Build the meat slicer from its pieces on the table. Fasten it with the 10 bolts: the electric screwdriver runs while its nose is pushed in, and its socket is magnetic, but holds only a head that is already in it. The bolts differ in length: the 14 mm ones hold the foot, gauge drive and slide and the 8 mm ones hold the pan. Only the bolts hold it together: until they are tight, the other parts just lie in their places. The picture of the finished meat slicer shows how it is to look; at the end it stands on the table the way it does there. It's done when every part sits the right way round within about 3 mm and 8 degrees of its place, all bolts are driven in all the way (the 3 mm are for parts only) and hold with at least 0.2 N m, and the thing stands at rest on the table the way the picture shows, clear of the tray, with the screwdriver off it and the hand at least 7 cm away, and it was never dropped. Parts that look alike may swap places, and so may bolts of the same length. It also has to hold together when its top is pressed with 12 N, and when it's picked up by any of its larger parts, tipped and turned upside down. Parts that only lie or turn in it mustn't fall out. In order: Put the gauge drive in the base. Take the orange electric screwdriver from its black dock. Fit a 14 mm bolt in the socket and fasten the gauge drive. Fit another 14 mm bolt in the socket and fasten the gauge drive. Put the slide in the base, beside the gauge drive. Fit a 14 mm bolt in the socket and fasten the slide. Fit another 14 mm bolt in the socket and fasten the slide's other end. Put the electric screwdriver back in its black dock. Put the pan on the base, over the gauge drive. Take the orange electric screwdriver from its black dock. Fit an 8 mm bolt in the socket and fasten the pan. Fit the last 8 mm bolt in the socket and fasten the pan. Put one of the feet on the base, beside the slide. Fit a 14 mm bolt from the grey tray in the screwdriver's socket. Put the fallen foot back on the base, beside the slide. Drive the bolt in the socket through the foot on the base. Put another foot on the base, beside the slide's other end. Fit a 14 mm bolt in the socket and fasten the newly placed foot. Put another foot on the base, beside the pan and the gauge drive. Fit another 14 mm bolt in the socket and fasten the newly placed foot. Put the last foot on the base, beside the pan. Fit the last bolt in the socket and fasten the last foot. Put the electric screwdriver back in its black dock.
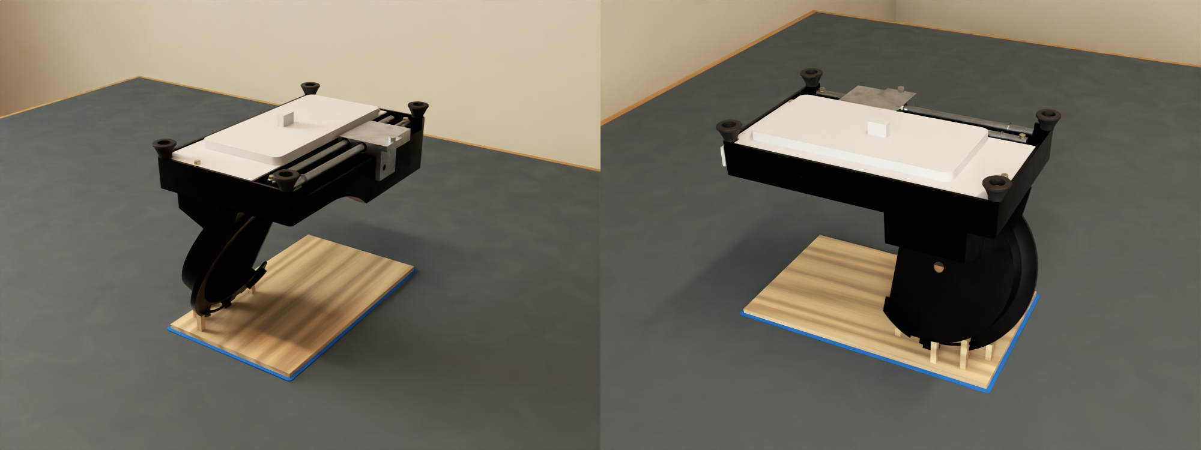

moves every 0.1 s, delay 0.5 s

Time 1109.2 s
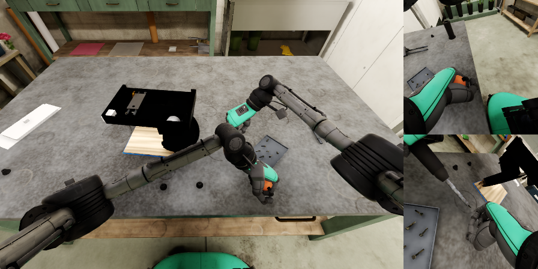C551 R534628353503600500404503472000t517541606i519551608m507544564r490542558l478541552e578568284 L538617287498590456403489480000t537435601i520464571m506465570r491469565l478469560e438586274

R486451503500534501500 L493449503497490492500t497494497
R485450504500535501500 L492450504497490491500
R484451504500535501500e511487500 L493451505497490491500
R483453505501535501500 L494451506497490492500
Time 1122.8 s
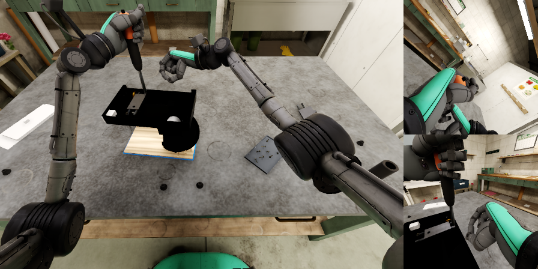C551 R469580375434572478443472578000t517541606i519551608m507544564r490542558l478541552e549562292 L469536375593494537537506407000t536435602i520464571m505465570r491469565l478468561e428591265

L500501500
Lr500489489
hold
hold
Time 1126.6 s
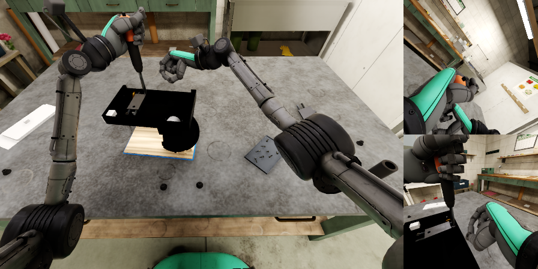C551 R469580375434572478443472578000t517541606i519551608m507544564r490542558l478541552e549562292 L469538375593494537537507407000t536435602i520464571m505465570r491469565l478469560e427591265

hold
L499505501
hold
Lr500489490
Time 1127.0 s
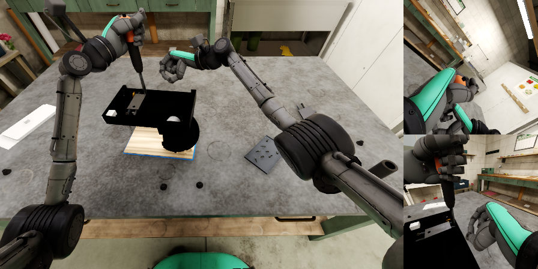C551 R469580375434572478443472578000t517541606i519551608m507544564r490542558l478541552e549562292 L469538375593494537537507407000t536435602i520464571m505465570r491469565l478469560e427591265

hold
hold
hold
L499505500
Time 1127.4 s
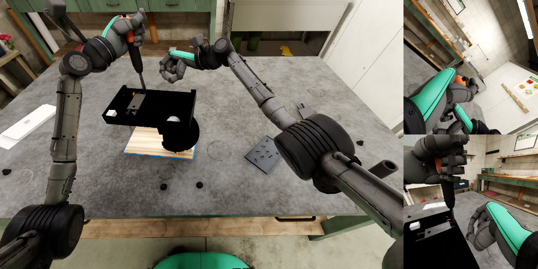C551 R469580375434572478443472578000t517541606i519551608m507544564r490542558l478541552e549562292 L469538375593494537537507407000t536435602i520464571m505465570r491469565l478469560e427591265

hold
Lm500491484
hold
hold
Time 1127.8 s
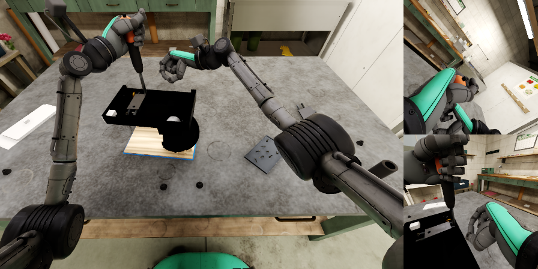C551 R469580375434572478443472578000t517541606i519551608m507544564r490542558l478541552e549562292 L469538375593494537537507407000t536435602i520464571m505465570r491469565l478469560e427591265

hold
hold
L499505501
hold
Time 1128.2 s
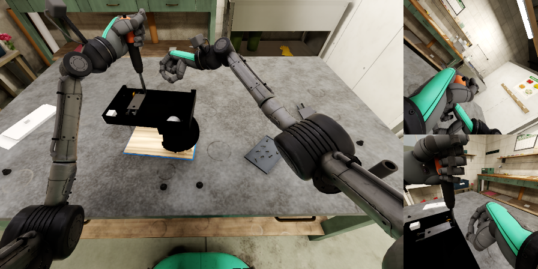C551 R469580375434572478443472578000t517541606i519551608m507544564r490542558l478541552e549562292 L469538375593494537537507407000t536435602i520464571m505465570r491469565l478469560e427592265

hold
Lr500490489
hold
hold
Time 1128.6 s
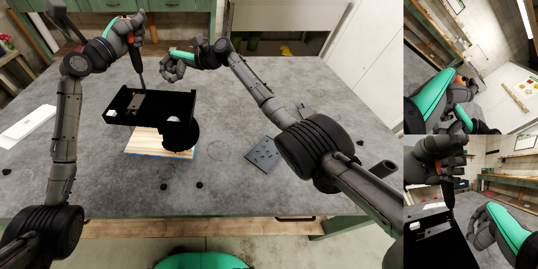C551 R469580375434572478443472578000t517541606i519551608m507544564r490542558l478541552e549562292 L469538375593494537537507407000t536435602i520464571m505465570r491469565l478469560e427592264

L499505501
hold
hold
hold
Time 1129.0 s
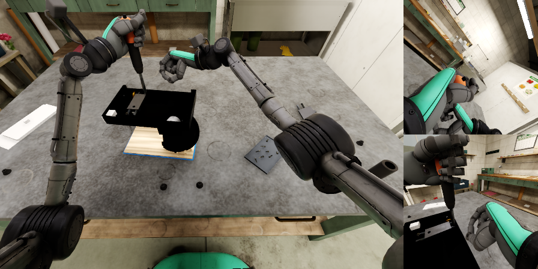C551 R469580375434572478443472578000t517541606i519551608m507544564r490542558l478541552e549562292 L469539375593494537537507407000t536435602i520464571m505465570r491469565l478469560e427592264

hold
L499505501
hold
hold
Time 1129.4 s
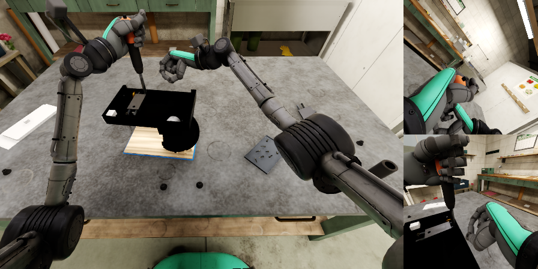C551 R469580375434572478443472578000t517541606i519551608m507544564r490542558l478541552e549562292 L469539375593494537537507407000t536435602i520464571m505465570r491469565l478469560e427592264

hold
L499505501
hold
hold
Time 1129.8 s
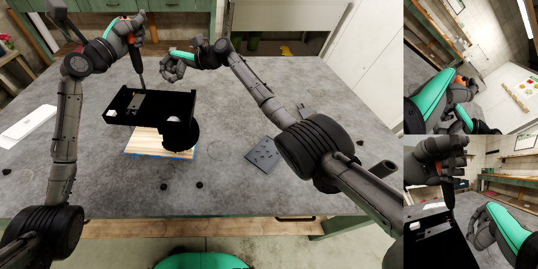C551 R469580375434572478443472578000t517541606i519551608m507544564r490542558l478541552e549562292 L469539375593494537537507407000t536435602i520464571m505465570r491469565l478469560e427592264

hold
L499505501
hold
Ll500490487
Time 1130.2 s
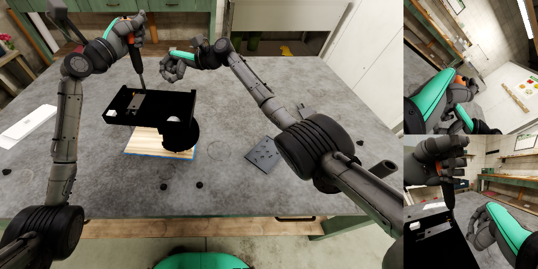C551 R469580375434572478443472578000t517541606i519551608m507544564r490542558l478541552e549562292 L469539375593495537537507407000t536435602i520464571m505465570r491469565l478469560e427592264

hold
hold
Lt498494497
Lm500490485
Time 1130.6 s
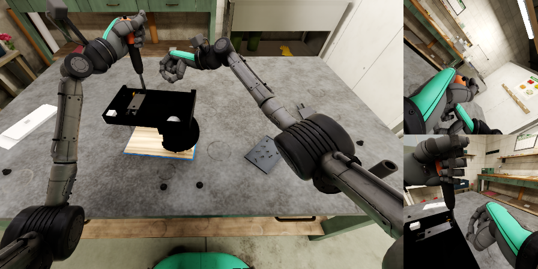C551 R469580375434572478443472578000t517541606i519551608m507544564r490542558l478541552e549562292 L469539375593494537538507408000t536435602i520464571m505465570r491469565l478469560e428592264

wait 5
L499504501
L498502501t497493496
L499498501i502492484
L499493500r501489490
L500486500
L500478499
L500476498
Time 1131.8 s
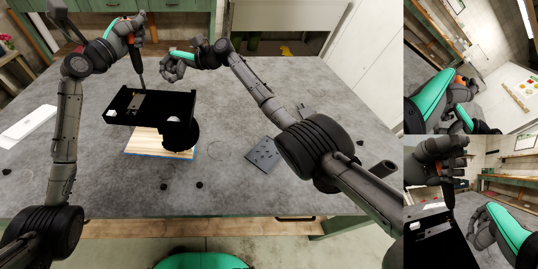C551 R469580375434572478443472578000t517541606i519551608m507544564r490542558l478541552e549562292 L469539375593495537537507407000t537435602i520464571m505465570r491469565l478469560e427592264

L500482498
L500490499t497493495r499489489
L500496500
hold
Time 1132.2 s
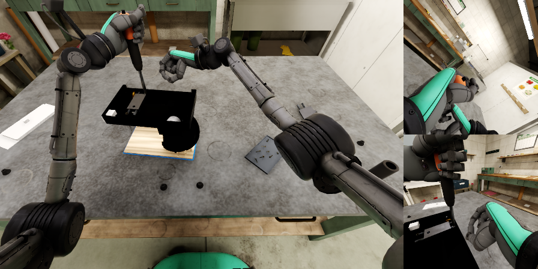C551 R469580375434572478443472578000t517541606i519551608m507544564r490542558l478541552e549562291 L469535375593494537537506407000t537435602i520464571m505465570r492469565l478469560e428591265

hold
hold
hold
hold
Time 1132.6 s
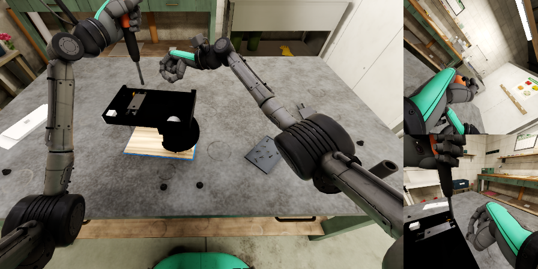C551 R469580375434572478443472578000t517541606i519551608m507544564r490542558l478541552e549562292 L469529375593494537537506407000t537435602i520464571m505465570r492469565l478469560e428588268

Lt498494497
hold
Li501492484
hold
hold
hold
hold
hold
Lt497494496
Li502492484
hold
Lt497494497
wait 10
Ll499489488
hold
hold
hold
Lt498494496
hold
Lm501490484
hold
hold
hold
hold
hold
hold
hold
Li503492484
Lt497495497m500490485
hold
hold
hold
Lt498494497i502492484
Lr500490489l500489488
hold
hold
hold
hold
hold
hold
hold
hold
Li501492484
hold
hold
Ll499490488
hold
Lt497493496
Lm500490485
R501499499 L500498500r500489490
R506498497501500499500 L496493502500499501500
R512496495502501498500 L490487504500498501500
R523492492503502497500 L480478508500495500500i502492484
R533488488505502496500 L471470511500493500500
R541485486506502495500e543512490 L468466513500493500500
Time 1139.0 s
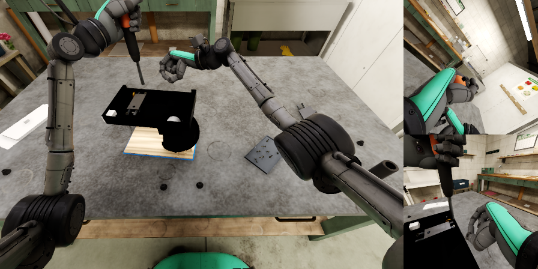C551 R469580375434572478443472578000t517541606i519551608m507544564r490542558l478541552e549562291 L469529375593494537537506407000t536435602i519464571m505465570r491469565l478469560e428588269

R544484486506503495500 L468464513500493500500
R545484485506503494500 L474471511500494501500t497494496
R545485484506503494500 L481479507500495500500
R545485484506503494500 L489489504
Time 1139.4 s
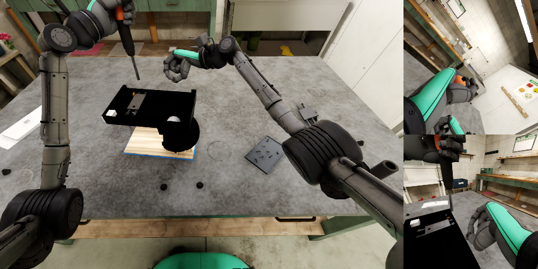C551 R475578373436574481444471578000t517541606i519551608m507544564r490542558l478541552e556566290 L464524377591493540541507409000t536435602i519464571m505465570r491469565l478469560e427586271

R545486484506502494500 Ll500489488
R545486485506502494500
R545485486506503494500
R545485485506503494500 L501498499
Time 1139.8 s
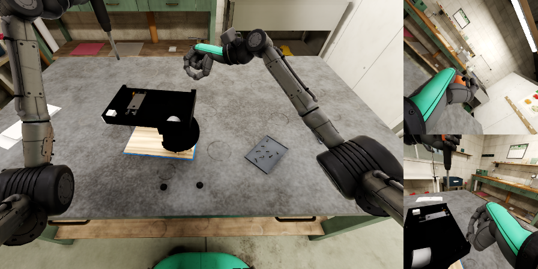C551 R496571366442581493445468578000t517541606i519551608m507544564r490542558l478541552e578571283 L450510384587493549550507414000t536435602i520464571m505465570r491469565l478469560e423576279

R544485484506503494500
R545485485507503494500
R546485486507503494500 Lr501489489
R546485486506503494500
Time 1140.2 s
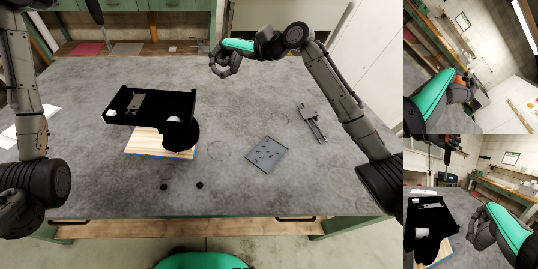C551 R513567361449586502446466577000t517541606i519551608m507544564r490542558l478541552e589571277 L448508385586492551551506414000t536434601i520464571m505465570r491469565l478469560e423575280

R545485486506503495500
R545485486506503494500
R545485486506503494500 Lt498494497
R543486486506503494500e522483470 Li503492484r499489489
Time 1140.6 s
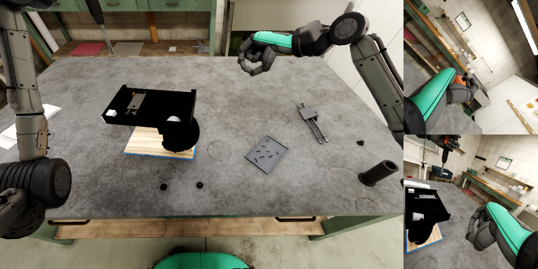C551 R532561355457589513447463576000t517541606i519551608m507544564r490542558l478541552e603569267 L448508385586492551551506414000t536434601i520464571m505465570r491469565l478469560e423575280

R541488487506502495500
R532490490504502496500
R521492493503502497500
R511495496
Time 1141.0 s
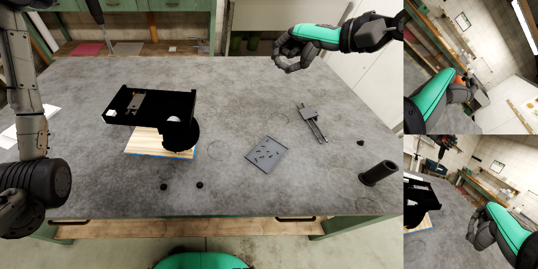C551 R551555349466591524447461575000t517541606i519551608m507544564r490542558l478541552e614564255 L448508385586492551551506414000t536434601i520464571m505465570r492469565l478469560e423575280

hold
hold
R501500500 Li502492484
hold
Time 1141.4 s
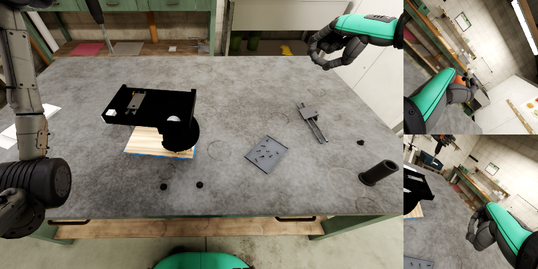C551 R568550344474591533447458574000t517541606i519551608m507544564r490542558l478541552e621558244 L448507385586492551551506414000t537435602i520464571m505465570r491469565l478469560e423575280

hold
Ll499490488
hold
hold
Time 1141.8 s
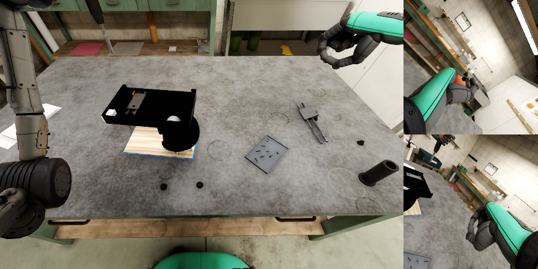C551 R571548343476591534447458574000t517541606i519551608m507544564r490542558l478541552e622557242 L448507385586492551551506414000t537435602i520464571m505465570r491469565l478469560e423575280

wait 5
Li501492484
hold
hold
Lt497494496 B500493500
B500481500
B500468500
B499459500
B499456500
Li502492484 B500459500
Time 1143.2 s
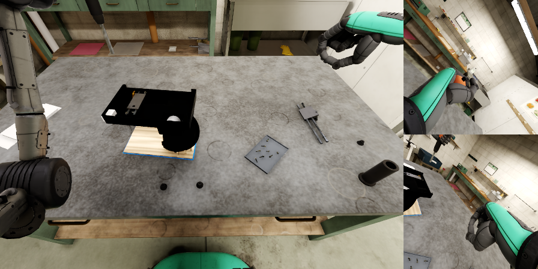C551 R571549343476591534447458574000t517541606i519551608m507544564r490542558l478541552e622557242 L448507385586492551551506414000t537435602i519464571m505465570r491469565l478469560e423575280

B500469500
B499482500
hold
Lt497495497l500489488
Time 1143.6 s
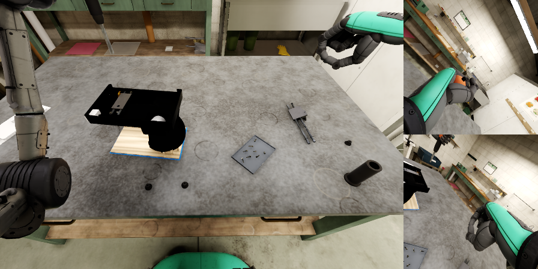C551 R571549343476591534447458574000t517541606i519551608m507544564r490542558l478541552e619557242 L448508385586492551551506414000t536434601i519464571m505465570r491469565l478469560e420575280

R497498499
hold
hold
hold
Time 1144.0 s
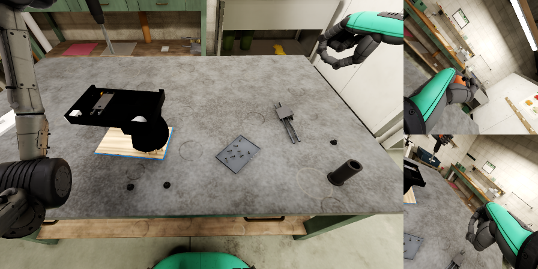C551 R571549343475591534448458574000t517541606i519551608m507544564r490542558l478541552e621557241 L448507385586492551551507414000t536434601i520464571m505465570r491469565l478469560e422575280

hold
hold
hold
hold
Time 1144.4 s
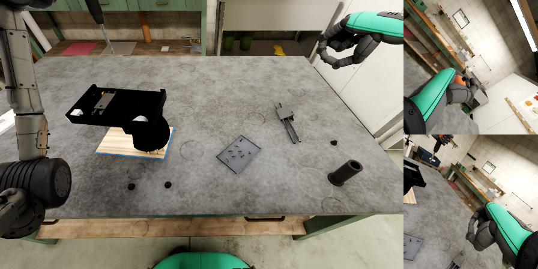C551 R571549343476591534447458574000t517541606i519551608m507544564r490542558l478541552e622557242 L448508385586492551551506414000t536435601i520464571m505465570r491469565l478469560e423575280

hold
R500501500 L500501500
R500508500e498512503 L500509501i503492484e503510502
R500518500499500500500e497525505 L500519501499500501500e504521505
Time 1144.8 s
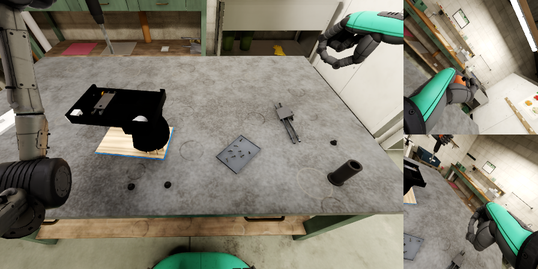C551 R571548343476591534447458574000t517541606i519551608m507544564r490542558l478541552e622557242 L448507385586492551551506414000t536435601i520464571m505465570r491469565l478469560e423575280

R500526501e498534507 L501526502t498494497e503530507
R500525502e498534507 L500523502e502531508
R500521500e499532506 L500520499e502529508
R500514497501500500500e499525505 L500512497e501523508
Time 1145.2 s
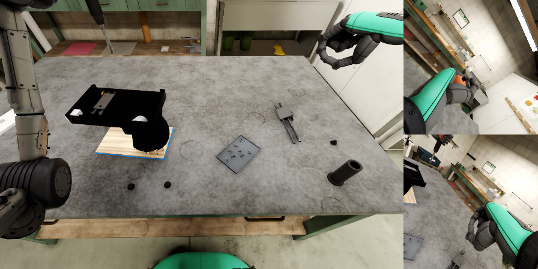C551 R571549343476591534447458574000t517541606i519551608m507544564r490542558l478541552e622557242 L448508385586492551551507414000t536435601i520464571m505465570r491469565l478469560e423575280

R500504497 L500501495501500500500i502492484l499489489
R500498498e499505502 L500495496m500490484
hold
hold
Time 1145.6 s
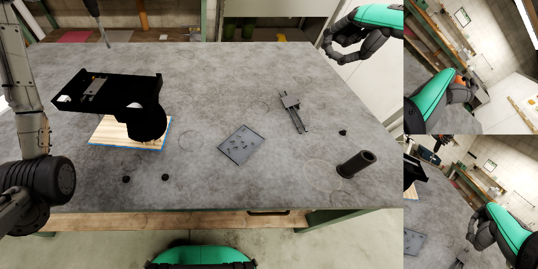C554 R571548338476591533447459574000t517541606i519551608m507544564r490542558l478541552e621560239 L448507380586493551551506414000t537435602i520464571m505465570r491469565l478469560e425576277

hold
hold
R500500499
Ll499490488
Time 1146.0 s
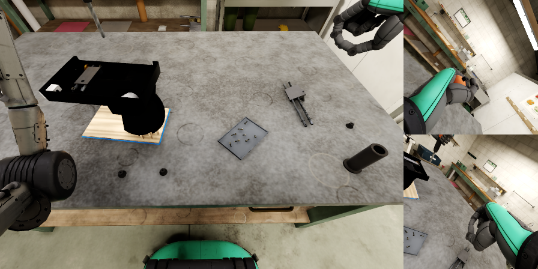C555 R571545336476591534448458574000t517541606i519551608m507544564r490542558l478541552e621560238 L448503377586491551551507414000t537435602i520464571m505465570r491469565l478468561e426575277

hold
hold
hold
hold
